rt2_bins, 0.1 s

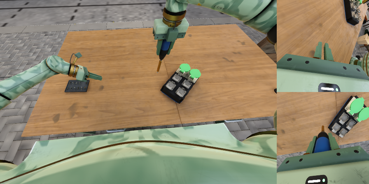R 485 -150 273, 0 0 -100, 0 -100 0, 36. L 501 204 92, 7 -74 -67, -81 -43 39, 9. Base. Camera 142 -6 562, 45 -4 -89, -9 -100 0

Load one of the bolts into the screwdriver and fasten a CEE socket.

0 128 112 128 128 128 128 194 130 142 126 145 138 141 237 128 128 128
